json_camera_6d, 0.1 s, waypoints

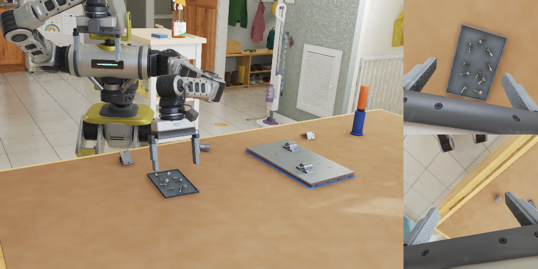R -323 -242 1320, -5 94 34, 100 4 3, 110. L -70 77 1155, 7 99 12, -88 12 -45, 110. Base. Camera 1285, 4 -94 -34
{"right": {"position": [-0.323, -0.242, 1.320], "rotation": [-0.014, -0.341, 0.940, 0.999, 0.038, 0.029], "gripper": 0.110}, "left": {"position": [-0.070, 0.077, 1.155], "rotation": [0.465, 0.075, -0.882, -0.883, 0.121, -0.454], "gripper": 0.110}, "base": [0.000, 0.000, 0.000]}

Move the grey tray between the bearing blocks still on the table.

{"right": {"position": [-0.323, -0.243, 1.321], "rotation": [-0.020, -0.342, 0.940, 0.999, 0.036, 0.034], "gripper": 0.110}, "left": {"position": [-0.078, 0.089, 1.150], "rotation": [0.431, 0.065, -0.900, -0.900, 0.109, -0.423], "gripper": 0.110}, "base": [0.000, 0.000, 0.000]}
